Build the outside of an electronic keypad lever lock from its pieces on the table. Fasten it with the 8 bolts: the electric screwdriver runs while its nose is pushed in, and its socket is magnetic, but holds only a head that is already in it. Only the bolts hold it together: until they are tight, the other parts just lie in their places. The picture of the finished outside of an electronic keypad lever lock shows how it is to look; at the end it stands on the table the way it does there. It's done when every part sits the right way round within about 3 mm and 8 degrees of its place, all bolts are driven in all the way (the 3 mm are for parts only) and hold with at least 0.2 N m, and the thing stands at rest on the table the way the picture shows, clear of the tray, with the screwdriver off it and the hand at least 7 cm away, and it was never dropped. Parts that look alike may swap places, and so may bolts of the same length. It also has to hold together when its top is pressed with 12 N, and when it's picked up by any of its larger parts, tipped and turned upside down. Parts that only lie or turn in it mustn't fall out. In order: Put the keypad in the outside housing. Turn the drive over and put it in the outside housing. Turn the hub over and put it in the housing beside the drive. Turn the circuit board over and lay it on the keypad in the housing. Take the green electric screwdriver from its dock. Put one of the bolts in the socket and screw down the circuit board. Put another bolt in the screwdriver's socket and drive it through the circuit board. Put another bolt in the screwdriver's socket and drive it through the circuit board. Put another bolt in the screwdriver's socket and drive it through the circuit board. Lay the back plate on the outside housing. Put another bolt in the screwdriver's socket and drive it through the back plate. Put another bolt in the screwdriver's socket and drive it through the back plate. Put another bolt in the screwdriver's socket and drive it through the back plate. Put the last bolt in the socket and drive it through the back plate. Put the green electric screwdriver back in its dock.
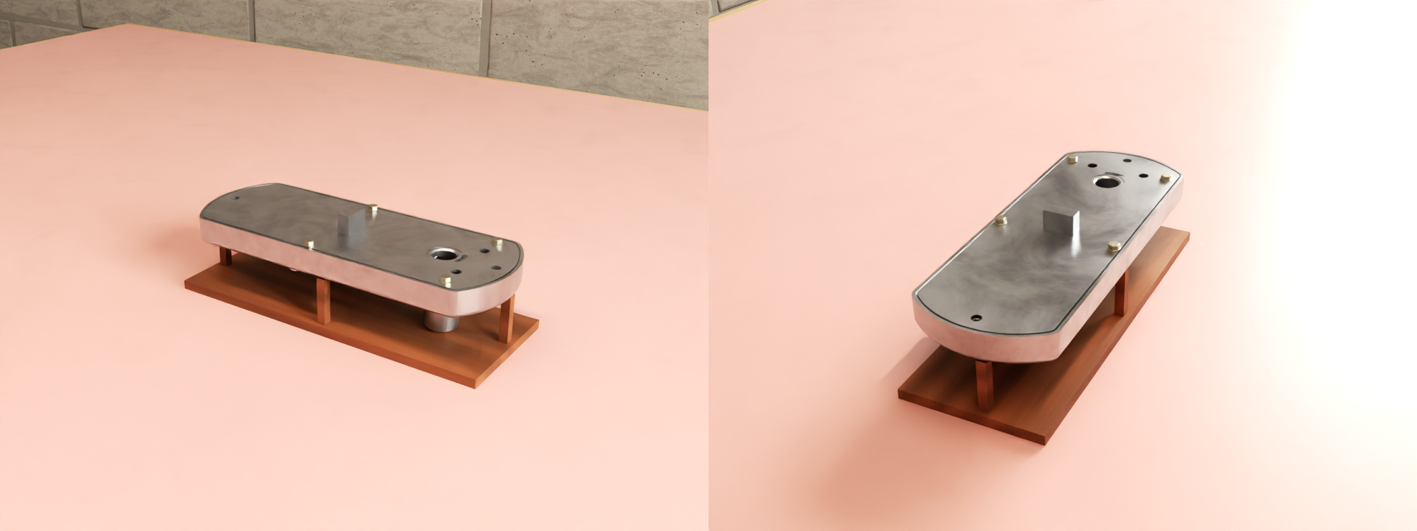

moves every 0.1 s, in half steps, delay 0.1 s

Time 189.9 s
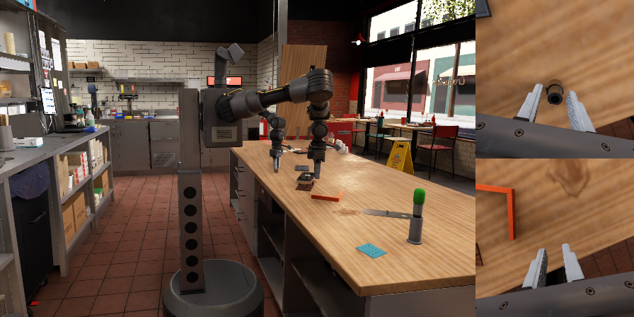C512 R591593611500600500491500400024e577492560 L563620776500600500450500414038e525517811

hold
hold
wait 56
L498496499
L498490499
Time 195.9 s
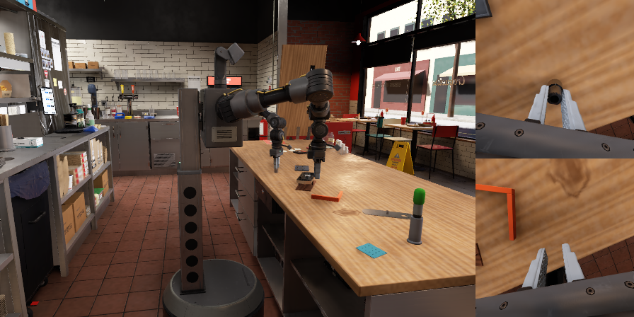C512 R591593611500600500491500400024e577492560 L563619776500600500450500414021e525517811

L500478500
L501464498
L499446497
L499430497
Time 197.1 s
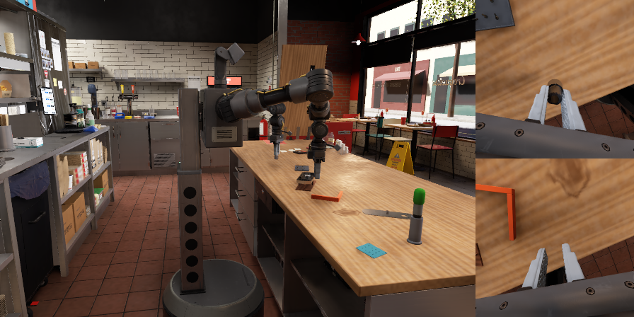C512 R591593611500600500491500400024e577492560 L563597776500600500450500414021e521504813

hold
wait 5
B500500502
R503500506500498500500 L493500505500498500500 B500500512
R510500524500494500500 L477500517500494500500e474496513 B500500529
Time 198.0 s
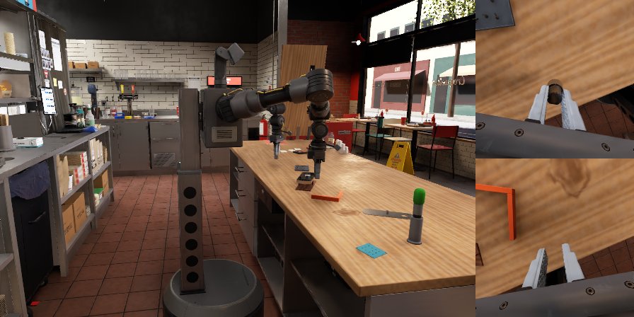C512 R591593611500600500492500400024e577492560 L562597776500600500450500413021e520504813

R518498551498490499500 L455500537500488500500 B500500547
R520496568498486499500 L440500547498486499500 B500500559
R514496567498486499500 L439500544498488499500 B500500564
R505500544500490500500 L457500524500492500500 B500500560
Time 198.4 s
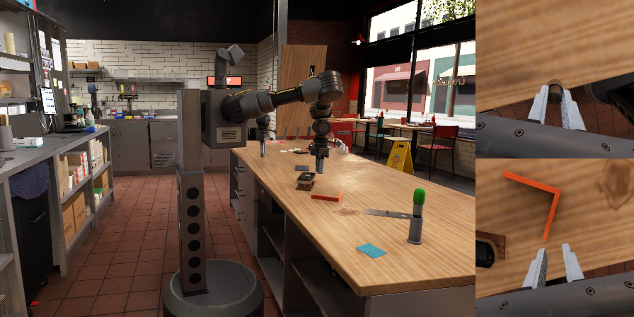C512 R600592639500600500513500401024e591492582 L537597794501600500470500405021e494505822

R500500509500498500500 L487496502 B500500549
R501502473502504501500 L522496485502504501500 B500500533
R500502445502510501500 L553496474502510501500 B500500514
R497502430502514501500e491498433 L568498471499514502500
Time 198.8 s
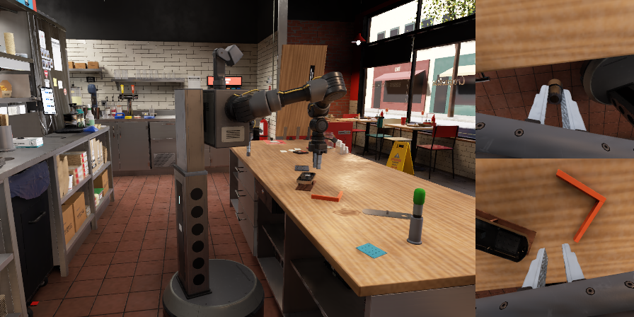C512 R601592657500600500526500404024e602492605 L518597803501600500482500402021e466505825

R494500435500514500500 L564498471500514500500
R494500458500510500500 L543498480500510500500
R495500479 L521500491
R497498494 L508500498
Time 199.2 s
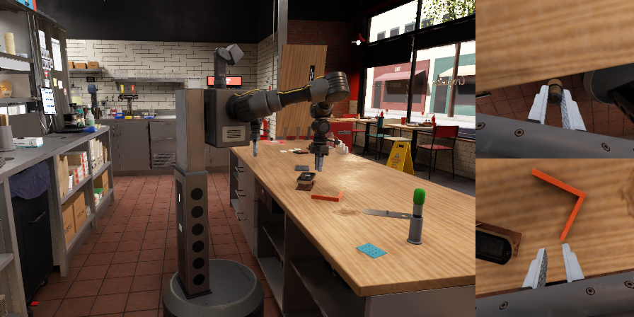C512 R601593646500600500518500402024e601492594 L529596798500600500474500403021e478504822

hold
hold
R501500498 L498498499
hold
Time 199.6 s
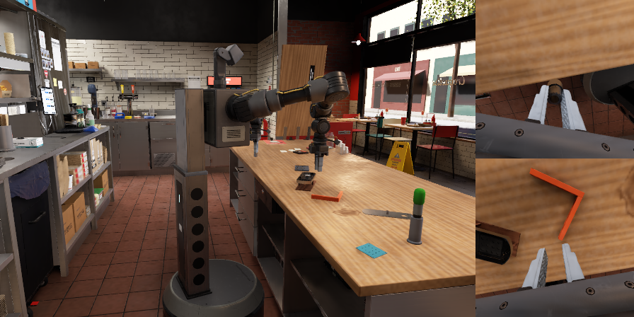C512 R601593646500600500518500402024e601492593 L530597797500600500474500403021e480504822

hold
hold
hold
hold
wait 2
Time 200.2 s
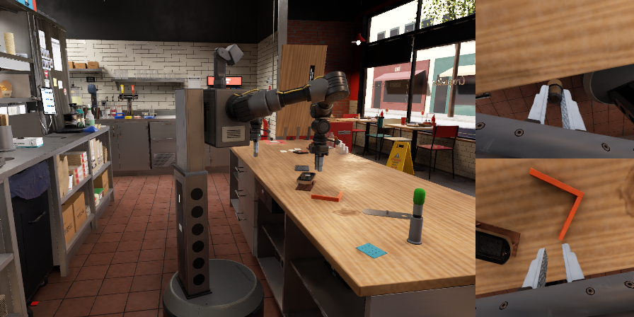C512 R601593646500600500518500402024e601492593 L530597798500600500474500403021e480504822

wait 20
L501498498
R499500506504504505500 L508498490496496495500
R499498515510508508505 L513496480490492492500
R499496531518516517500 L525496463482486488500
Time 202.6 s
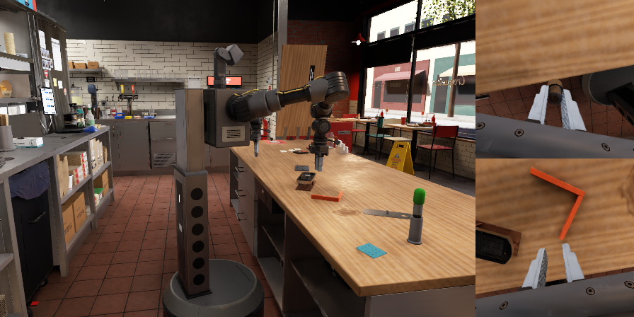C512 R600593647498600502517502401024e601492593 L531597796502600498476499403021e479504822

R497494546523522524503 L539492446472480480500
R498494558530530532500 L551490432463474475500
R499492568533534539500 L558486423456470471500
R499490572535534544500 L561484417451470473500
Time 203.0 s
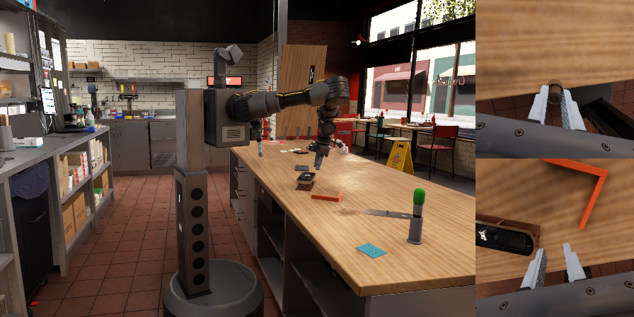C512 R600591656482596520498520402027e600497588 L539595786516597480489482402021e475508823

R498488574533534548503 L562480416448470474500e471538507
R499488572529532550500 L561480417447470476500
R501486573528530552500 L561480417445472479500
R501486573527528554500 L560480416443474480500
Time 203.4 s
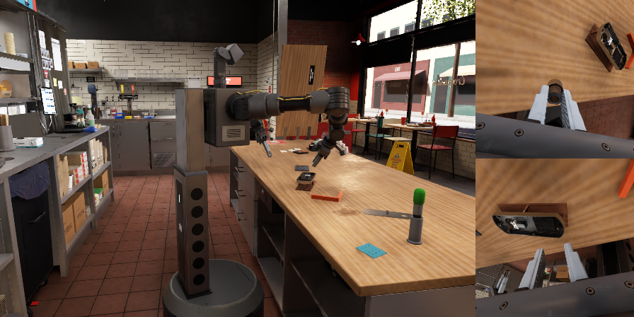C512 R600589671460580545468534412030e601507586 L551592769538581455503450413021e470515825

R502484572526526556504 L560478419442476482500
R501484569525524559500 L558476420441478483500
R501482569522520560500 L557474422440482485500e516566488
R504482568522518560500 L558474423437484486500
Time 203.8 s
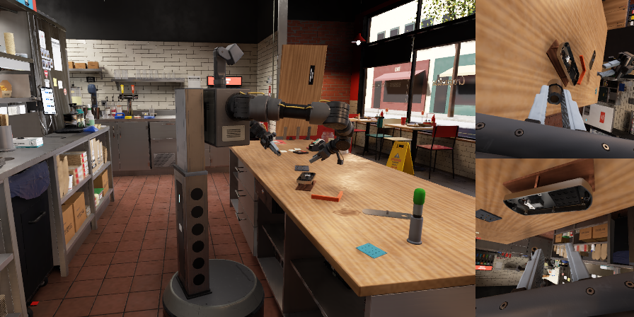C512 R600586685444552565441530425034e602521588 L563588753554554435507420440021e470527824

R504482568521514562503 L558474423437486486500
R501484564520510559500 L555474425439488487500
R496484566518508555500 L554474427442492489500e544586462
R488486564514506544500 L551480432452496492500
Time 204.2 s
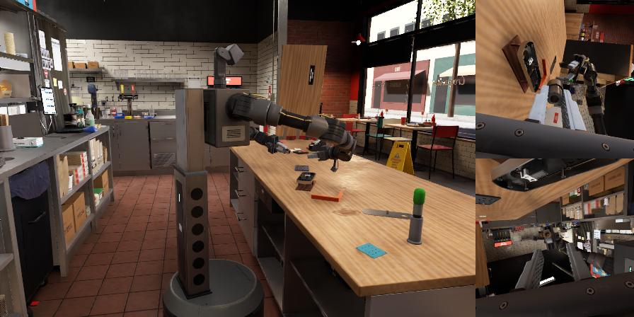C512 R601582698436518575426511434037e601538597 L574583739564519425503403478021e476543819

R478490561509502533500 L549486436464498494500
R471492553506502519500 L542490443480498496500
R470496543 L534496455490498497500
R476498528 L523498471
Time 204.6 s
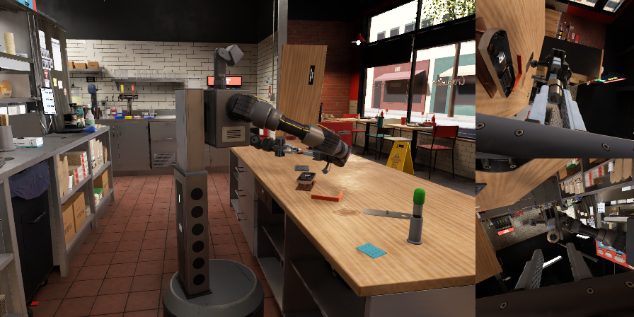C512 R597581709435500576424500435037e598551605 L583580727565501424500400499021e486555811

R485498519 L512498482
R492500511 L507498492
L503500495
hold
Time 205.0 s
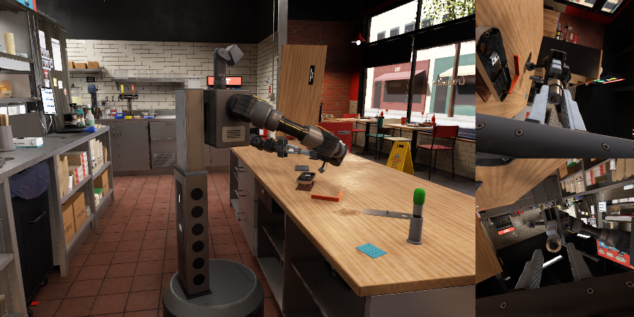C512 R594581713436500577423500436037e598553607 L586580724565500424500400500021e490558808

R500500500 L499500497
hold
hold
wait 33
R495498504499498502500
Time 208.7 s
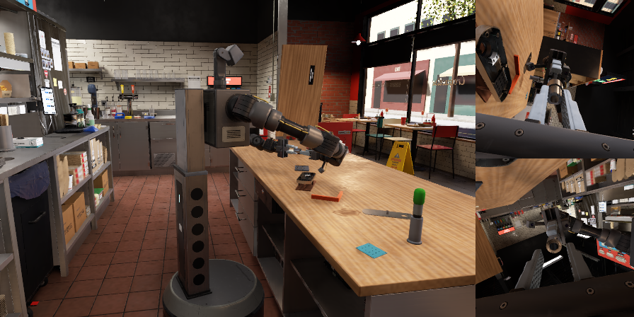C512 R594581713436500577423500436037e597553607 L586580723565500424500400500021e490558808

R492498510498498504500
R486498517494498506500
R483500523494500506500
R480500523495500504500
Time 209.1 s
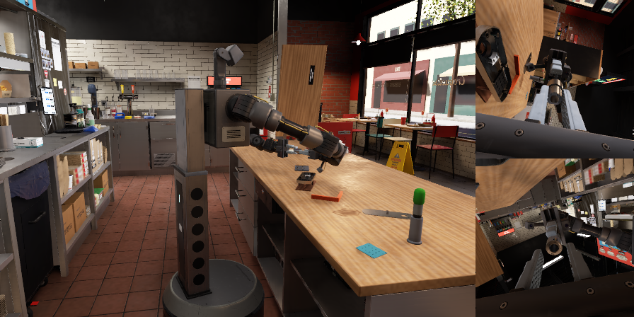C512 R592580715435500576424496435037e597553609 L586580723565500424500400500021e490558808

R483500518
R489500512
R492500510
hold
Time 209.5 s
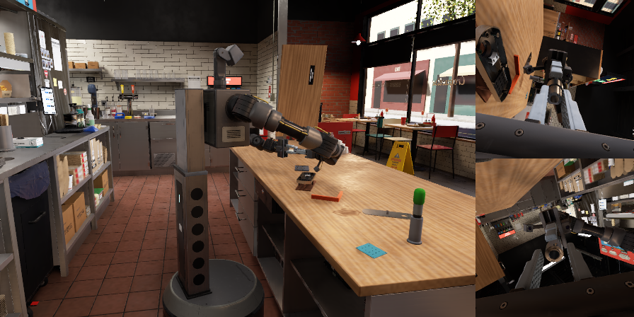C512 R589581719435501576424494435037e597555611 L586580723565500424500400500021e490558808

hold
R498500499500500500462
hold
hold
hold
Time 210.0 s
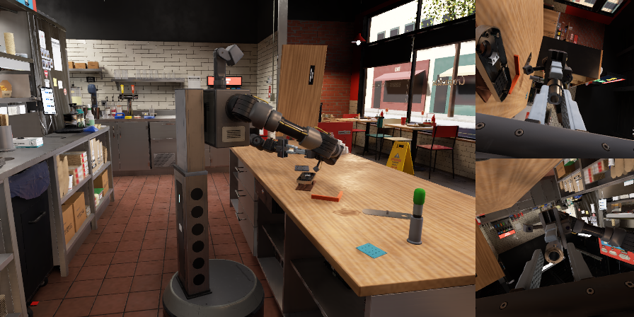C512 R589581719435500576424494435032e597555611 L586580723565500424500400500021e490558808

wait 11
L500498500500500500514
hold
hold
hold
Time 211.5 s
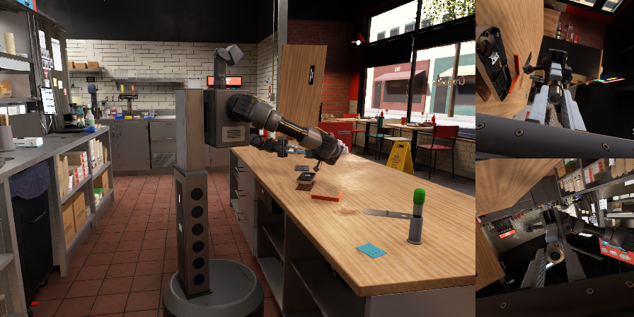C512 R589581719435500576424494435027e597555611 L586580723565500424500400500021e490558808

hold
hold
L497502501
L492502507
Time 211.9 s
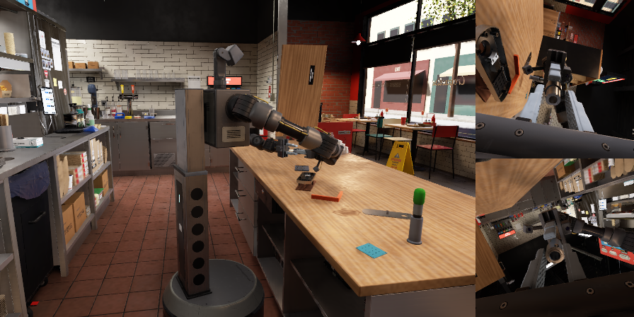C512 R589581719435501576424494435027e597555611 L586580723565500424500400500035e490558808

L484500516
L476498528
L469498536
R500498500 L464500540e461482522
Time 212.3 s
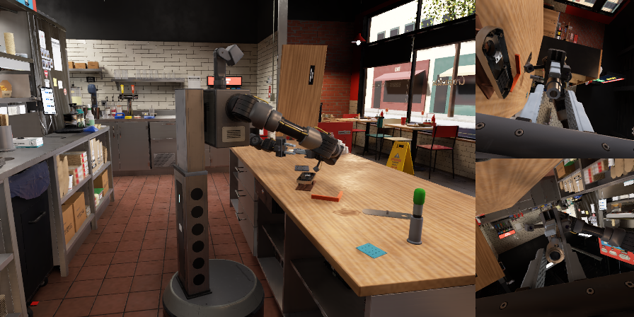C512 R589581719435501576424494435027e597555611 L583580727565500424500400500035e487557810

L465502538
L475502529
L483500518
hold
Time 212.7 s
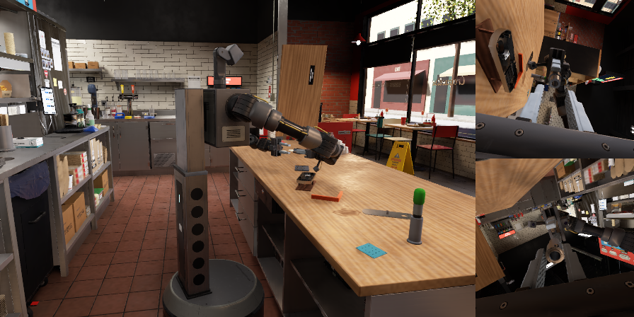C512 R589581719435501576424494435027e597554611 L577580734565500424500400500035e479554814

hold
hold
L500500500
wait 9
R500500500497500501500 L499500502502500501500
R500502500491498500500 L494500506504500505500
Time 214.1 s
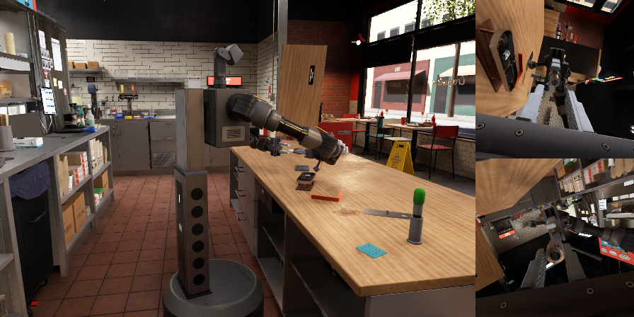C512 R589581719435501576424494435027e597554611 L576580734565500424500400500035e478554814

R503506499482498499500 L488502514512500511500
R505512498467498498500 L480504523520500518500
R507518499455500496500e524442511 L473506533529500525500
R510520499444502494500 L463510542537500532500
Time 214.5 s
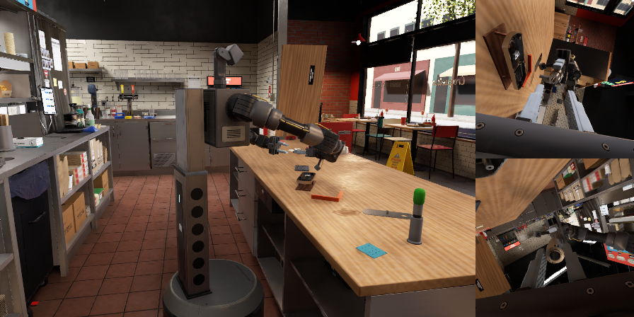C512 R590582719434513574425484436027e598551612 L574581738565513425508401490035e477549817

R509522496438504493500 L457510549542500537500
R512522495436506492500 L453510552543500537500e490410522
R513522493435510489500 L452512554545502538500
R515522494435512489500 L451512555545502538500
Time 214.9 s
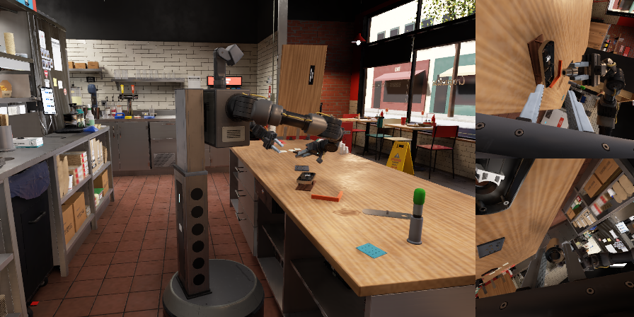C512 R592587718438546564422463450027e603537617 L565583747558548433531412464035e473533823

R515520494436516488500 L450512557545502538500
R516520495438518484500 L449510559545500538500
R516520493439522482500 L451508560545500538500
R516518491442524482500 L451506560545500538500e551428487
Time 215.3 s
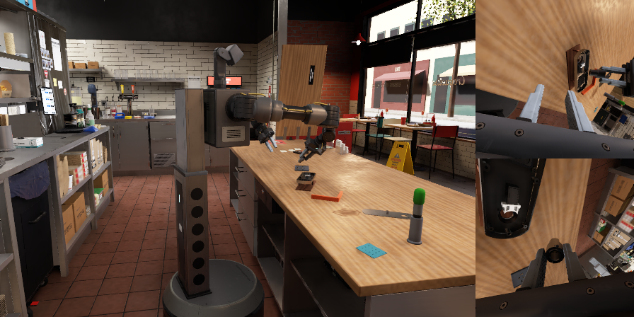C512 R595592717450575544413455478027e604524628 L555585759541578452551437441035e474519824

R516516491444526478500 L451506560546500541500
R516516491445526475500 L450504557546500541500
R516522491448528474500 L450506557543500537500
R519522494454526475500e464472585 L454508555539500533500
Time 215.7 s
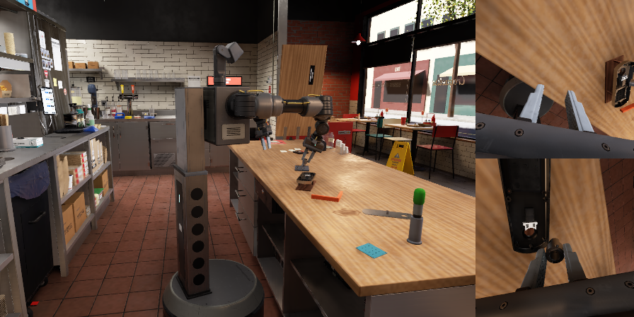C512 R598595715469593519406466510027e601514644 L546586770518596479563472428035e484506821

R519526494462522477500 L461514547532500529500e549460472
R518528496474516481500 L466522536522500521500e539466476
R517526498483512489500 L477520526514500512500
R511524497491506495500 L484520512508500507500
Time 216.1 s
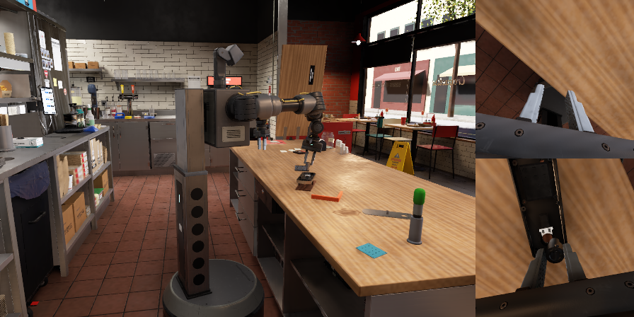C512 R602600714484599500406485529027e594511659 L538589779502600498566497425035e493498817

R506516501 L494514506
R502508501 L499508502
L498506499
R501502498
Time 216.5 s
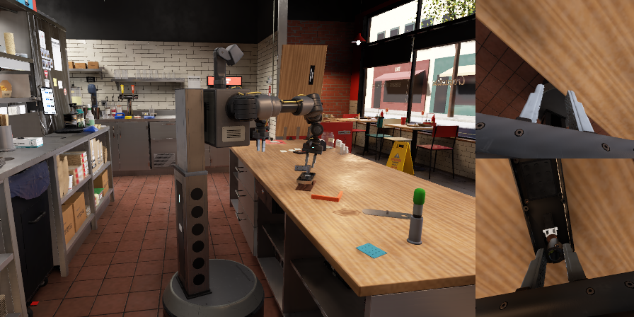C512 R604603714485599497406487531027e592514662 L537592781500600500566500425035e494499816

L498500499
hold
hold
hold
